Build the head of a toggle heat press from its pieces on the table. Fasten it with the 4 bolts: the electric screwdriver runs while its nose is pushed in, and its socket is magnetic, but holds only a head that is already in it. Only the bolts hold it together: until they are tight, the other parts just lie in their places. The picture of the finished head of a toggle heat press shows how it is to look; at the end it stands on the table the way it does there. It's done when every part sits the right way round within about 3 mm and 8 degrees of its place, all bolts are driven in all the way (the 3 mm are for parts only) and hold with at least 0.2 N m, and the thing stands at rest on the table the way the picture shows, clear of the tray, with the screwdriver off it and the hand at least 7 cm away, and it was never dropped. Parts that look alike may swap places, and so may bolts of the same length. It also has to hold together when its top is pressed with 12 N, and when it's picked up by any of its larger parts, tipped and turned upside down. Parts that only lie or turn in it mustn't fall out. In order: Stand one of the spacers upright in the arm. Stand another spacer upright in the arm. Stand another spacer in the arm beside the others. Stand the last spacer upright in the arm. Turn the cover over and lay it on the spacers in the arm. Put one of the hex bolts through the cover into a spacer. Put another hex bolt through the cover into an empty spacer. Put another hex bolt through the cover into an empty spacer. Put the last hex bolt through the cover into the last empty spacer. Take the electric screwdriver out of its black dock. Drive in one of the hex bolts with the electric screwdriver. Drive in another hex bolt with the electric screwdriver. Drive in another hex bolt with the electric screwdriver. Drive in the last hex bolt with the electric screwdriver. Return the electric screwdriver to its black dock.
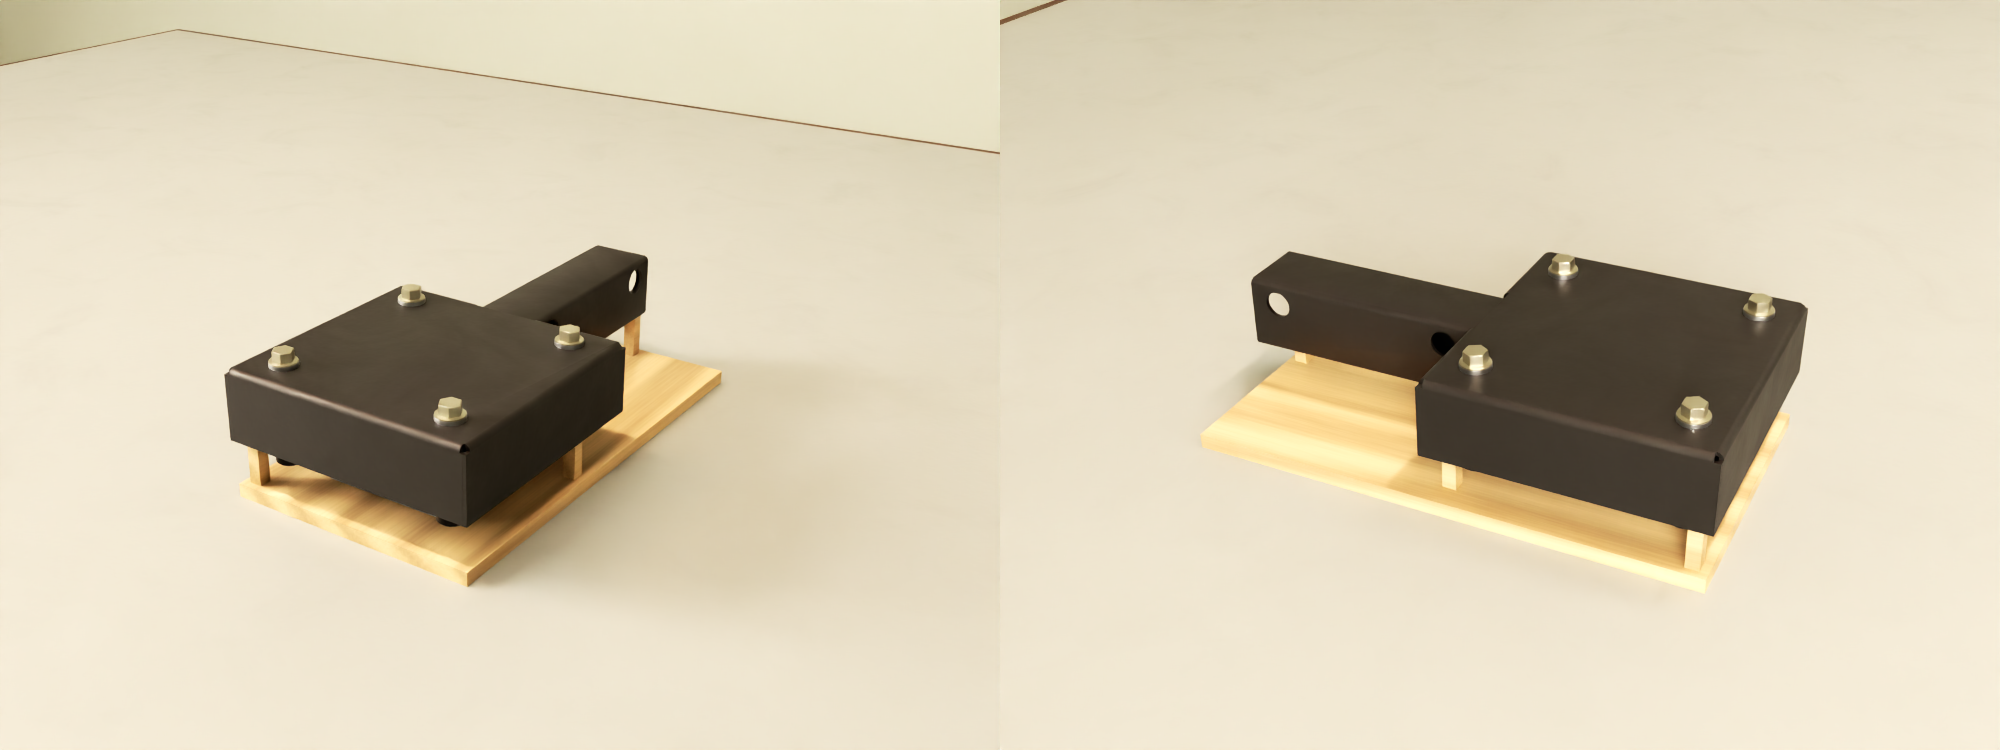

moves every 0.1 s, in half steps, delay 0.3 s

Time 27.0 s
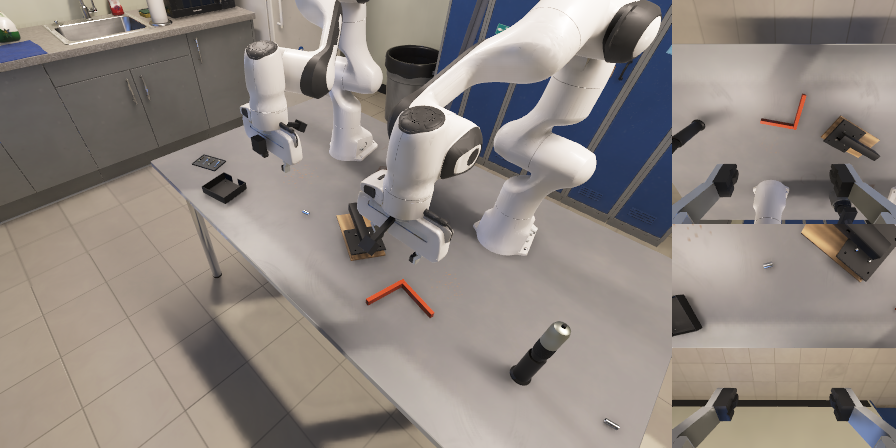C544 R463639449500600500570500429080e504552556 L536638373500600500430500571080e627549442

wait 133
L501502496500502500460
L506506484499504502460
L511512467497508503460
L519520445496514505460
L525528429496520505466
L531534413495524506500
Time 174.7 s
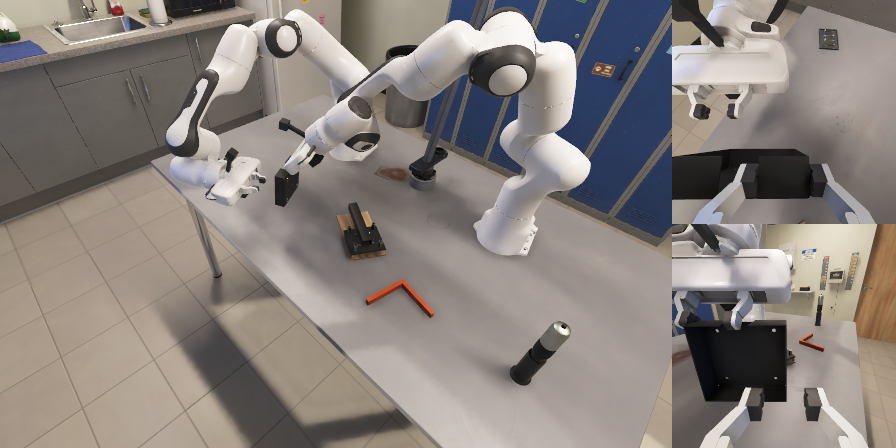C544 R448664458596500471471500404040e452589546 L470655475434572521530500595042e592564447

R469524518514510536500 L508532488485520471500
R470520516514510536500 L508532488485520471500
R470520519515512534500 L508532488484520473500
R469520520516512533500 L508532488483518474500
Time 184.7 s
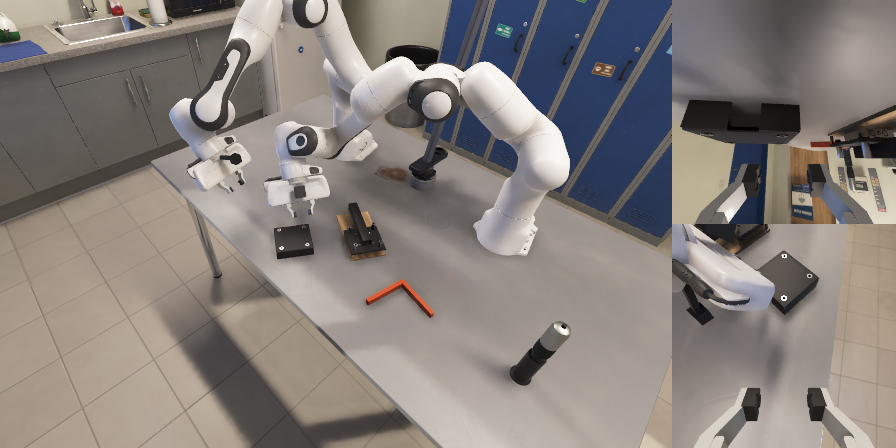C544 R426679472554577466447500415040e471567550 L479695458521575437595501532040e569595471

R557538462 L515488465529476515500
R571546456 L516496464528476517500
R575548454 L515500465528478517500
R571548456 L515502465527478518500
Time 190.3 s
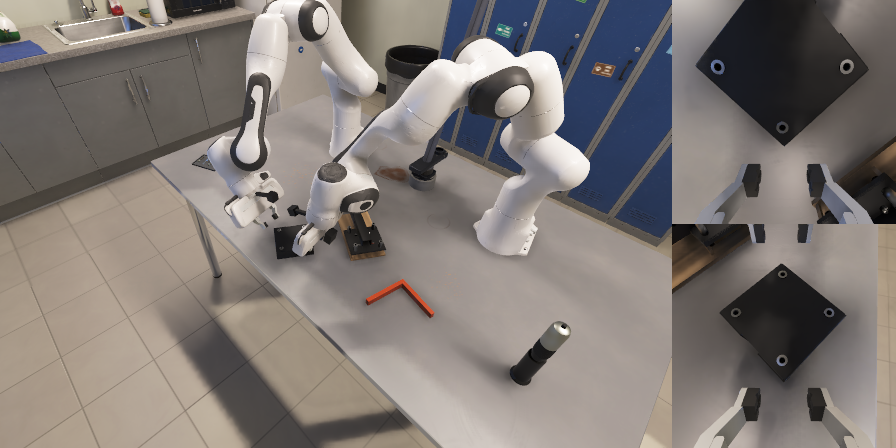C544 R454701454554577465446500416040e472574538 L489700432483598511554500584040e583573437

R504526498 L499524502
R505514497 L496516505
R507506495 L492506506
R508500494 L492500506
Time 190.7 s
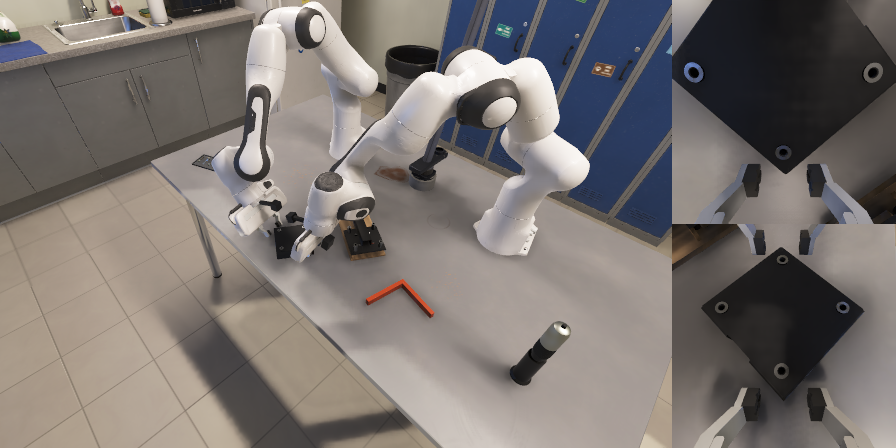C544 R456708453554577465446500416040e469579535 L488707433483598511554500584040e579578436

R507500495 L493500505
R505500497 L493500505
R507500495 L492500506
R511498494 L491498508
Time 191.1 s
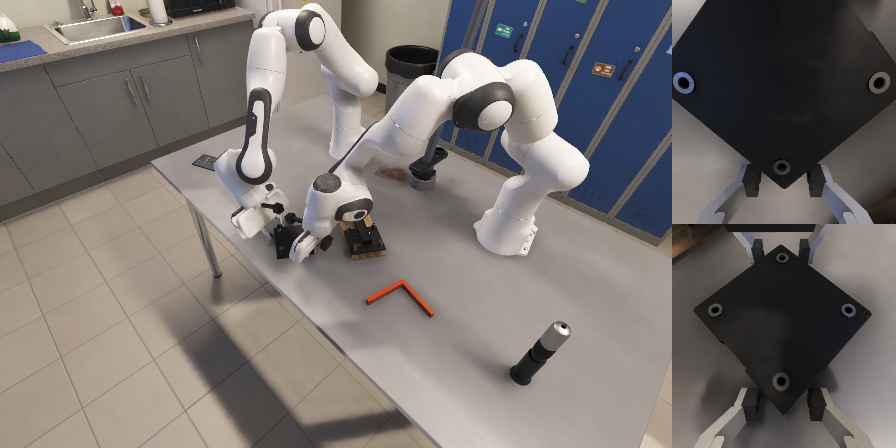C544 R457709452554577465446500416040e469580534 L486708434483598511554500584040e577580436

R514500493500500500496 L491498508502500501496
L489498509
R515500492
R515500492498498499506
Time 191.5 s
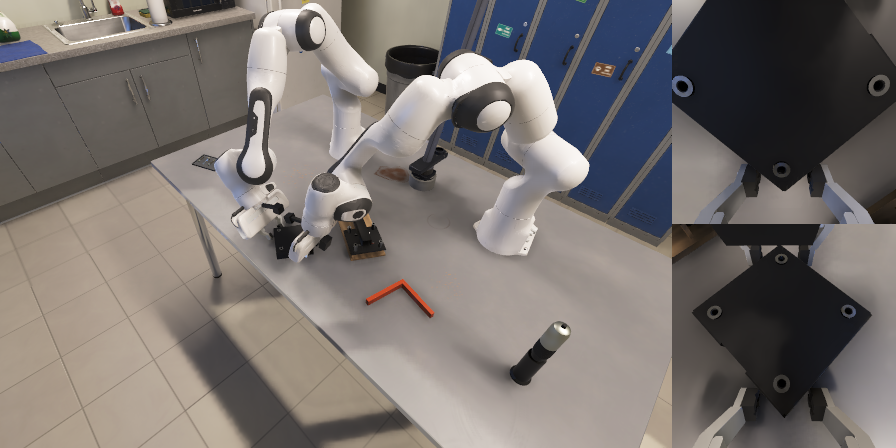C544 R457709451553577465445500416042e469580533 L486708434483598511554500584040e577580437

L491498508
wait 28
R515498492 L491494508
R517492493 L491484508
R517482493 L489472509
R517470493 L489460509
R517458493 L491450511e517474515
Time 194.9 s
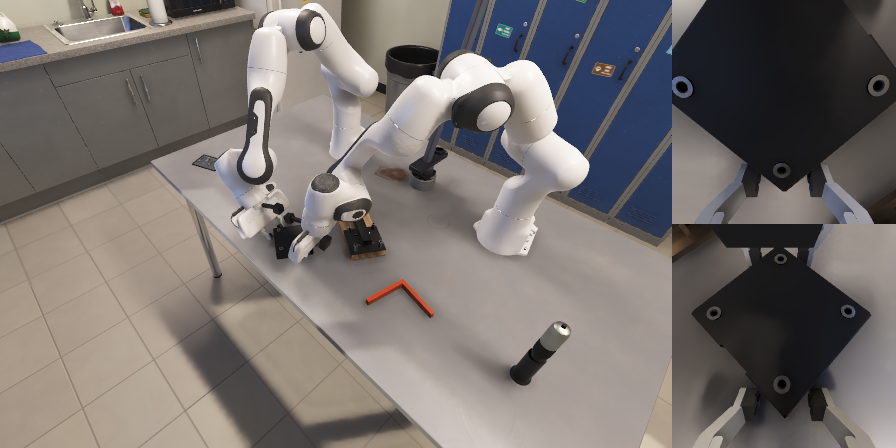C544 R457709451553577465445500416041e469580533 L486708434484598511554499584040e577581436

R517446493 L491440508
R521444492 L495436506
R534450485 L509442502
R551462481 L525456498
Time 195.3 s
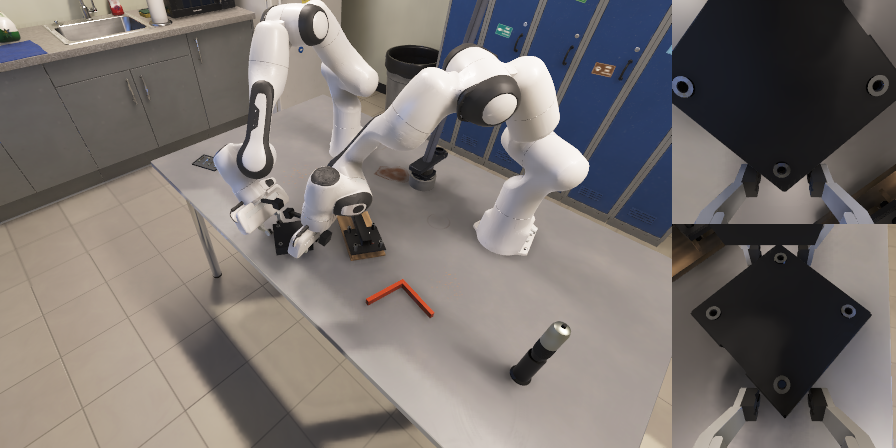C544 R457703452553577465445499416041e472576536 L486702434484598511554500584040e580577438

R568480474 L543474493
R580494472 L555488489
R586500472 L559496488
R586498472 L557498486
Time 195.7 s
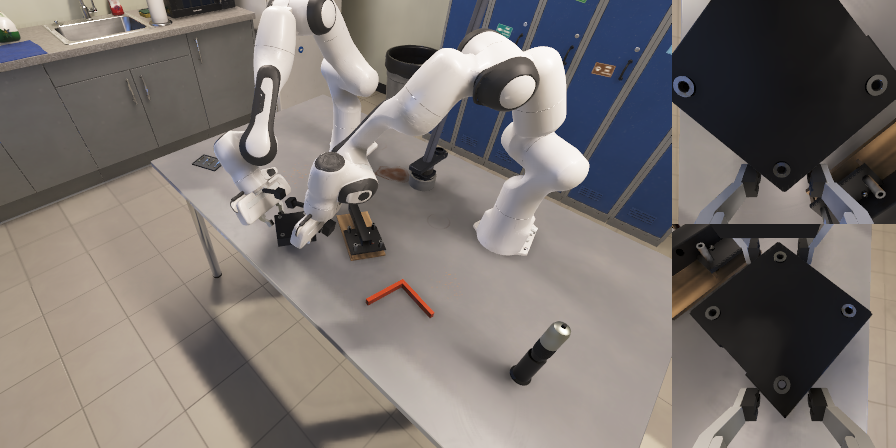C544 R461693450553577465445499416041e477570539 L490692433483598511554500584040e587569439

R586498472 L557498486500500500500
R585498473 L556498488
R583498475498496499500 L553496491
R576500477 L548496491
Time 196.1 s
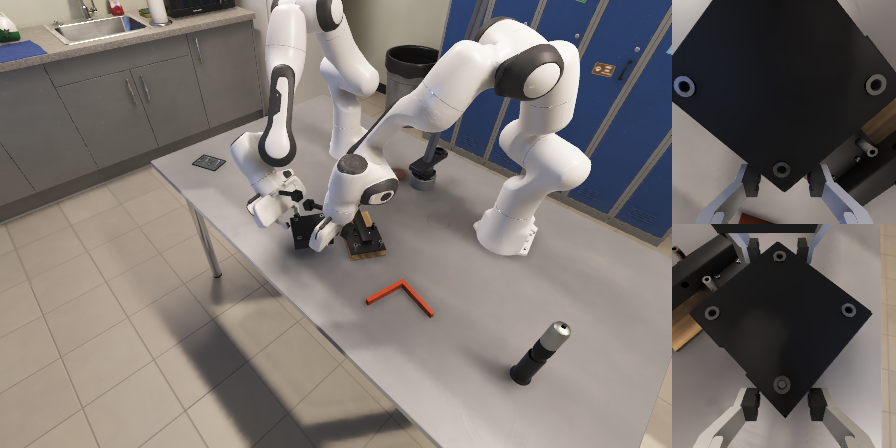C544 R474692446553577465445499417041e481568537 L503691429483598511554500584040e594563438

R567502479 L538496493
R556502482 L527498497
R544500486 L516498500
R533500486 L505496504
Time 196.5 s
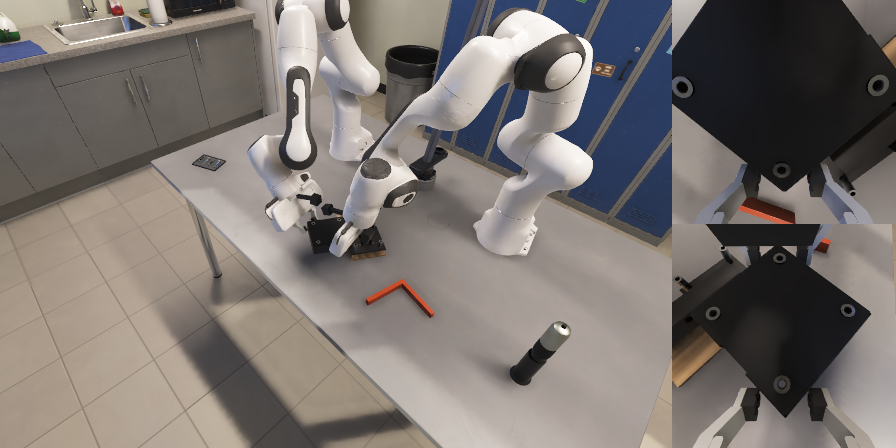C544 R487692442553577465445499416041e485568535 L516691425483598510553500585040e601559438

R525500490 L496496505
R521500492 L492496506
hold
hold
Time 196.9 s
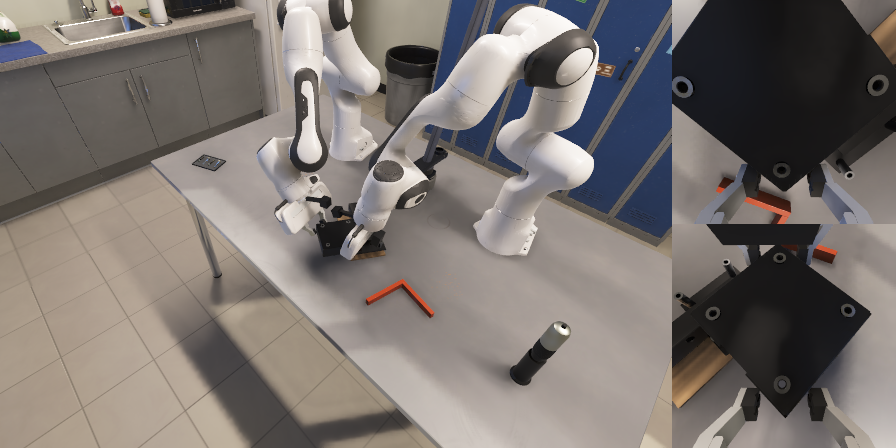C544 R493692440553577465446499416041e487568534 L522691423484598510553500585040e604558437

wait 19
R522498496 L494496510
R527498497 L498496511
R530498499498500499500 L502496513500504503500
R531498501 L502498513
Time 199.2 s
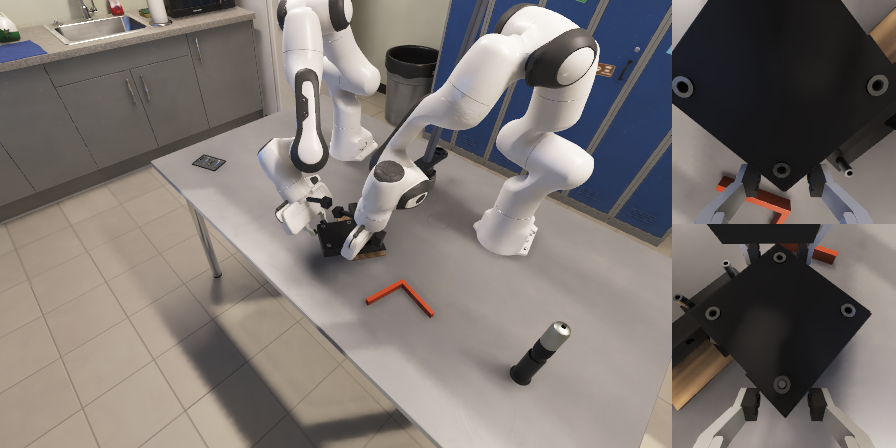C544 R494692440553577465446499416041e487568533 L523691423484598510553500585040e604557437

R539498507 L513498519502504501500
R552500514501500498500 L524496527
R559500517 L532496531
R559500517 L533496532
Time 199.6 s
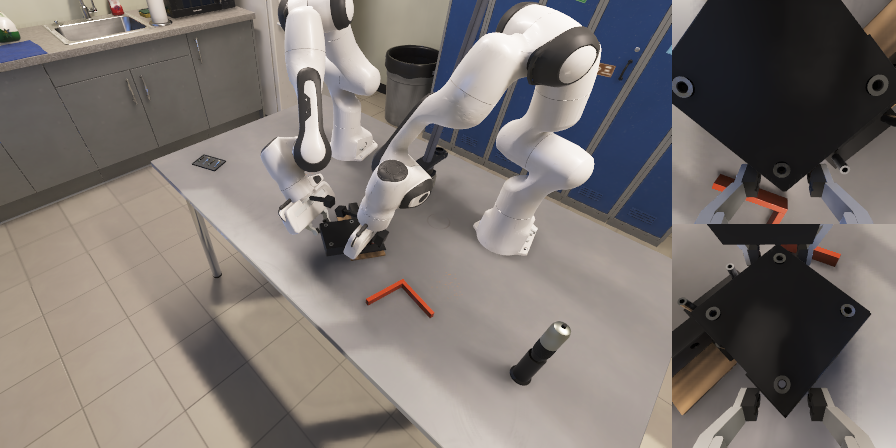C544 R496692441553577464445499417041e488568534 L525691424483598510554500584040e605557438

R562498517 L533498532
R561498516 L533498532
R553498512 L527500527
R542502507 L516500522
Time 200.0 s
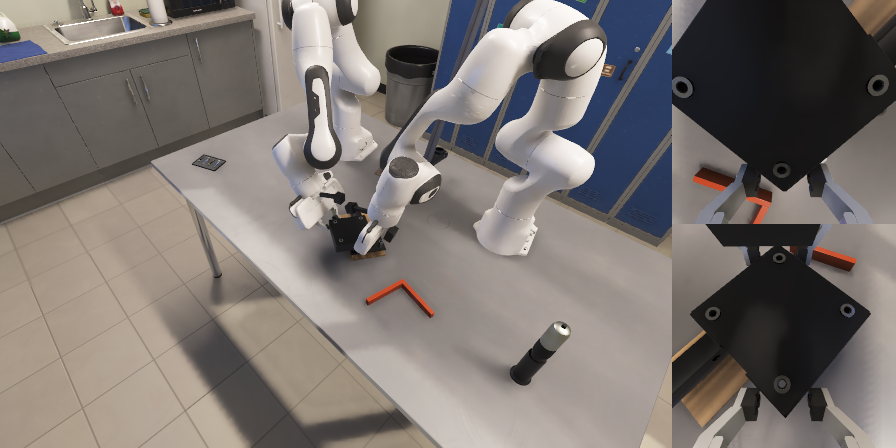C544 R504692446552577464444500417041e490565536 L533691428484598511554500584040e609554441

R536504505 L507500517
R533504502 L504500517
R528504501498498499500 L501500514
R525504498 L498500511
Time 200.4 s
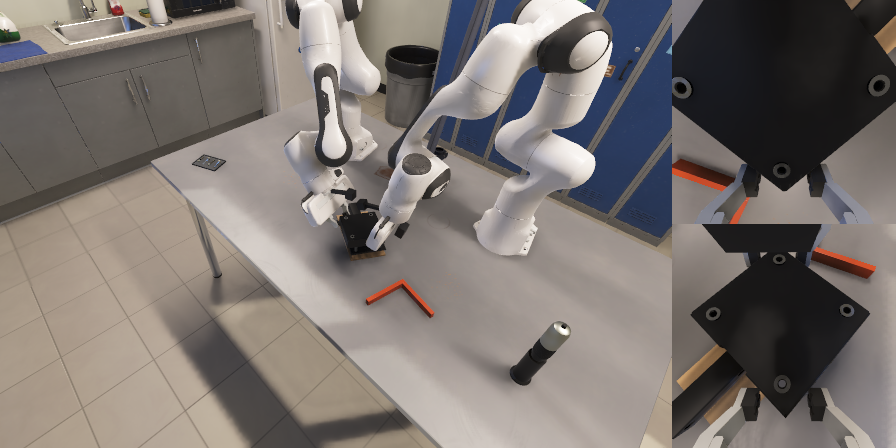C544 R511692450552577465444500417041e493563537 L540692432484598511554499584040e612553444

hold
L491498508
hold
hold
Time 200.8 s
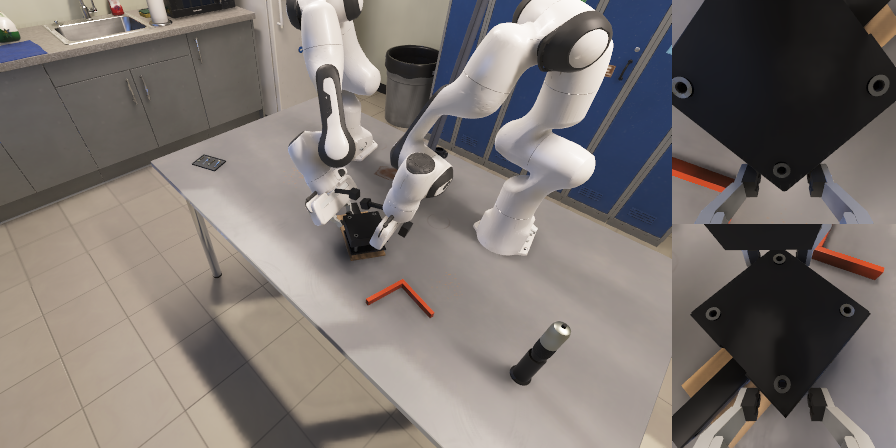C544 R514693451553577464444499417041e494563537 L543692434484598511554500584040e613552444

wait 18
R517500493
R517504493 L491502508
R517508493 L489506509
R518516495 L489514509
R518520495 L489518509
R518524495 L491522508
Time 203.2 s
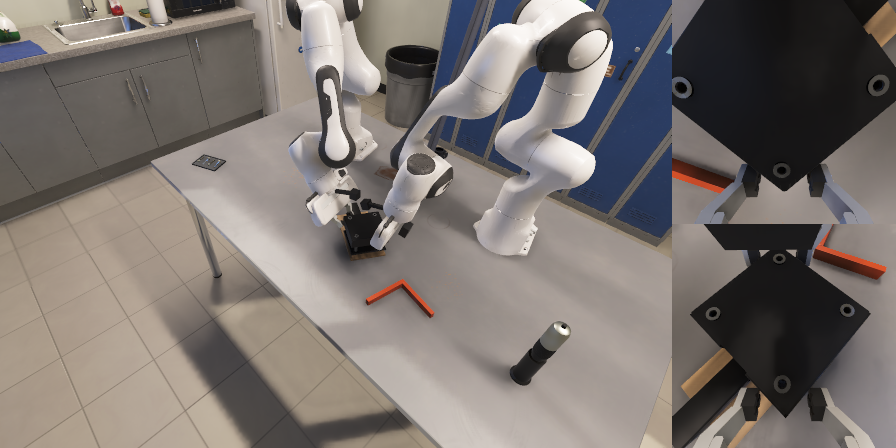C544 R514694451553577465445500417041e493564536 L543693434484598511554499584040e613553444

R517522493 L489520506
R517516493 L489514506
R517510493 L489506506
R518506495 L489502506
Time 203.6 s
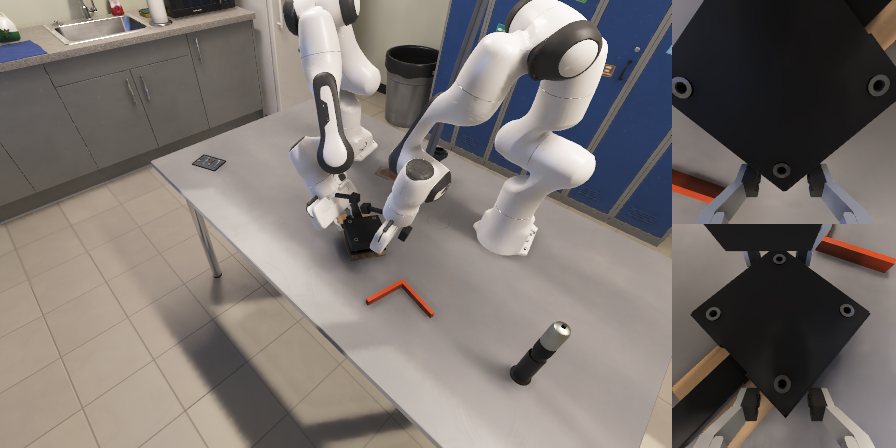C544 R514698451553577465445499417041e491566534 L543698434484598511554499584040e608555441

R518504495
hold
L489498506
hold
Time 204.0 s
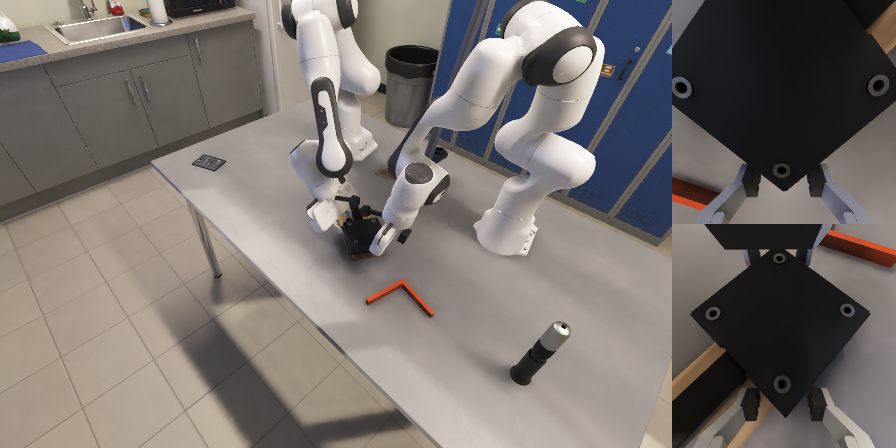C544 R514700451552577464444499417041e490568532 L543700434484598511554499584040e606556439

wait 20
R517500493
R517502493 L489498506
R517504493 L489500506
R515504495 L489502506
R514504496
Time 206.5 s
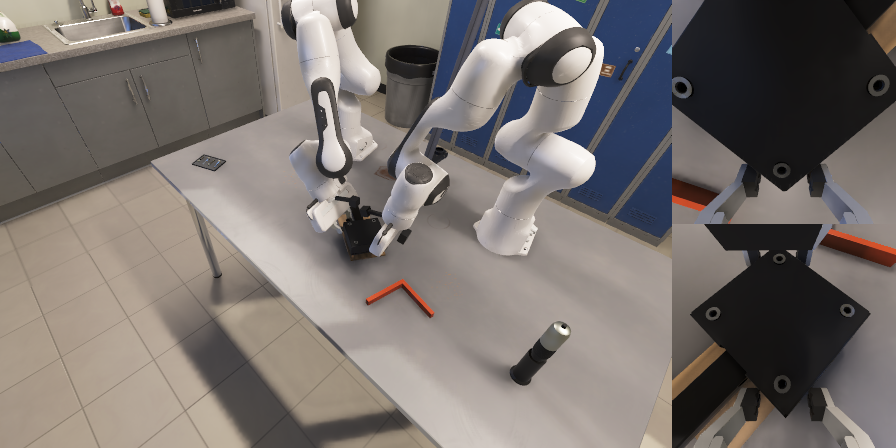C544 R514700451552577464444499417041e490568532 L543700434484598511554499584040e606556439

R515502495 L491500508
hold
R518500492 L492498503
L490498502
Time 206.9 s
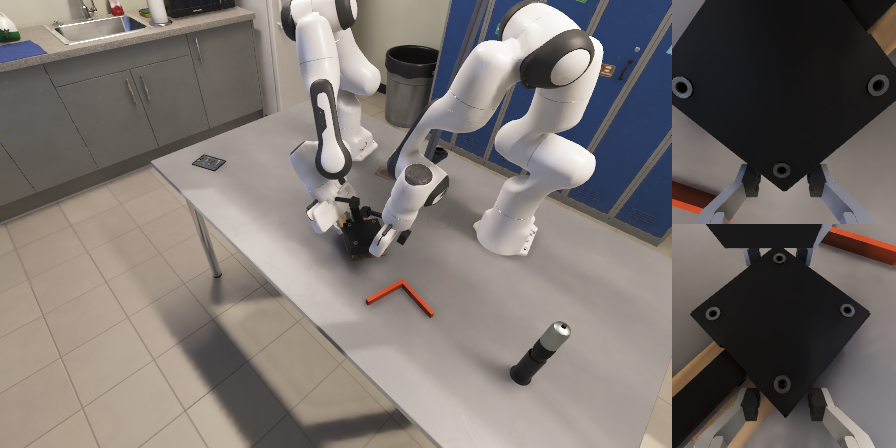C544 R514701452552577464444499417041e490569531 L543701434484598511554499584040e605557438

R516500490 L490498502
R515500492 L489498504
R514502493 L489498506
R514502496 L488498508
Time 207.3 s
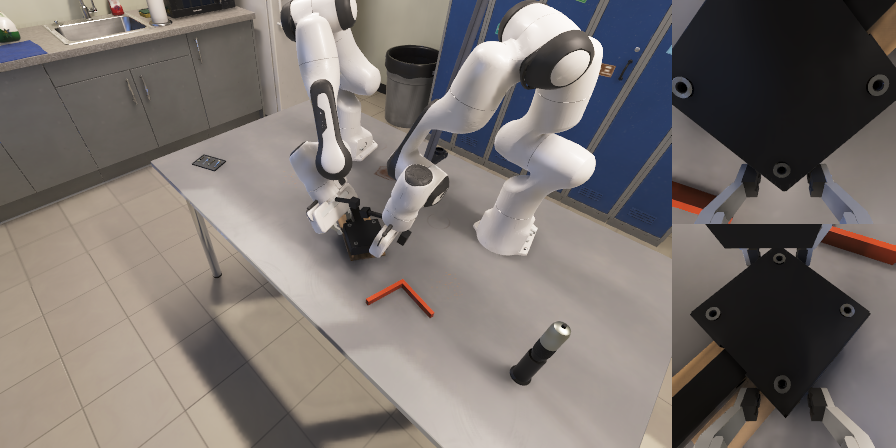C544 R514702451552577464444499417041e490569531 L543701434484598511554499584040e605557438

R514502496 L488500508
R515502495 L489502506
R517504493 L492502506
hold
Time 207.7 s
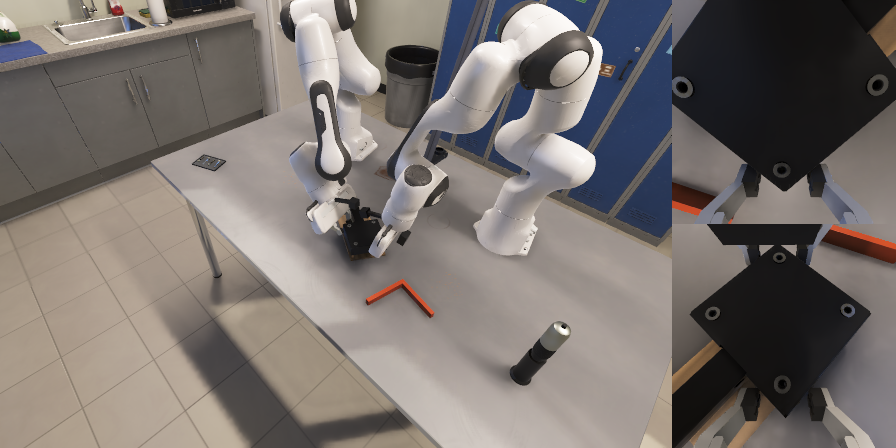C544 R514702451552577464444499417041e489569531 L543701434484598511554499584040e604557438

R515502495 L489500506
hold
L489500506
hold
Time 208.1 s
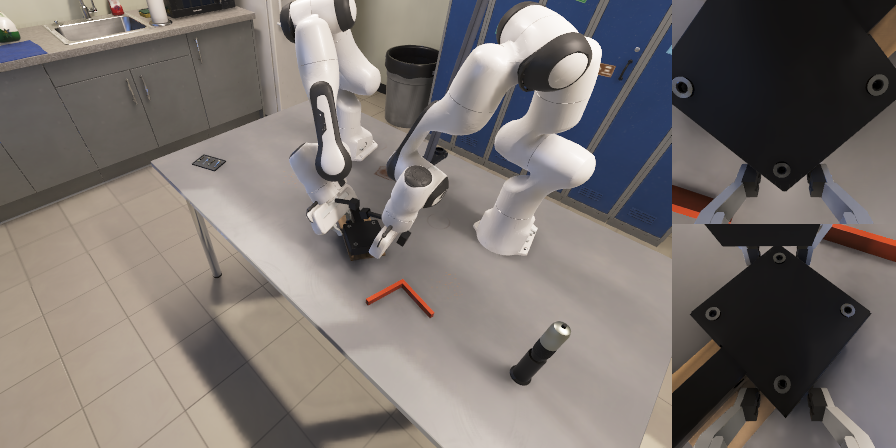C544 R514703451553577465445500417041e489570530 L543702434484598511554499584040e604558437

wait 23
R514502496 L490500505
R513504498498498499514 L492500503500502503515
R510504498498498499507 L495500503500502503508
L496500502
R507504501 L500500500
R502502501 L505500497
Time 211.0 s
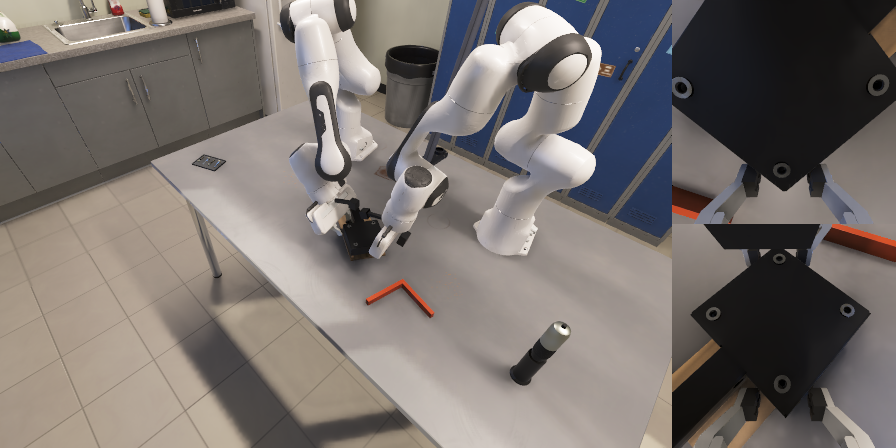C544 R514703451553577465445500417041e489570530 L543702434484598511554500584040e603558437

R499502502 L505500497
hold
L501500498
L501500498
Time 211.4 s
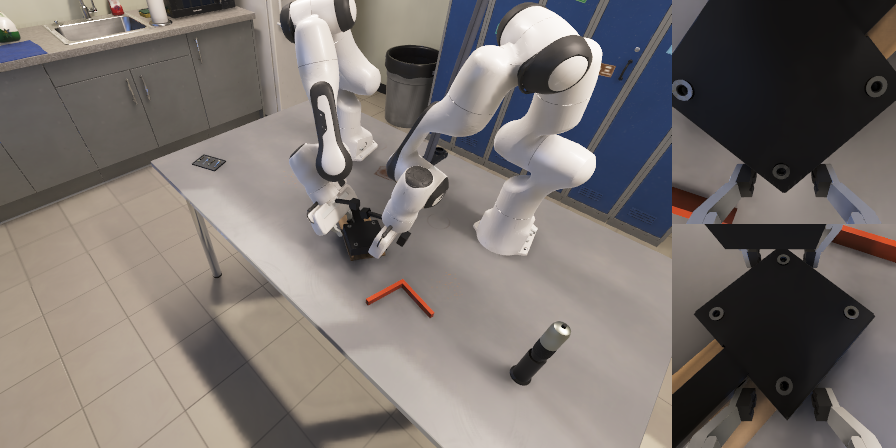C544 R514703451554577466446500416048e489570530 L543702434483598511555500584048e604558436

hold
hold
hold
hold
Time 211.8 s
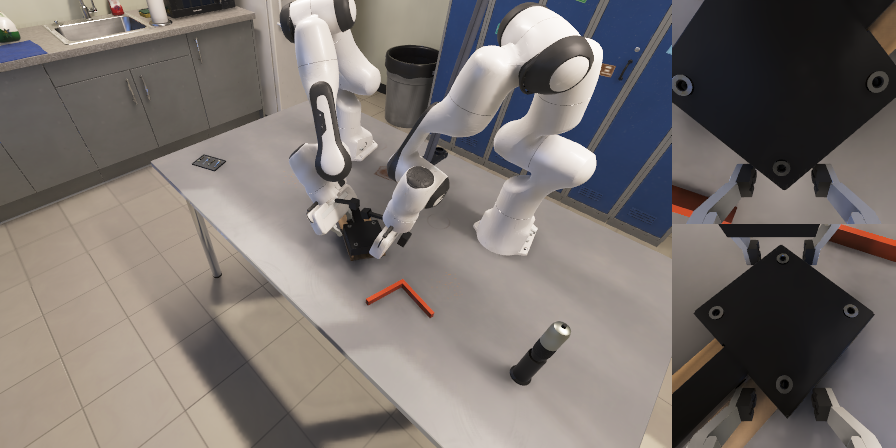C544 R514703452554577465446500416048e489570530 L543702434483598511555500584048e604558435

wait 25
R499498502 L500498500500500500508
R496486505 L504484498
R493470505497500500466 L508470494
R489452504 L513456482500496500500
R481446510502498501500 L519450469500488497500
R459460525505488507500 L525450442498476496500
